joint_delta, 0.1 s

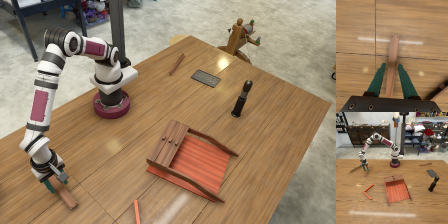R joints 63 47 91 -13 50 104, 202 -399 44, 0 1 -100, -2 -100 -1, 36. Camera 682 -484 829, -41 56 -72, 75 65 8

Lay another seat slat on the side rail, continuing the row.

R504507500503483504500
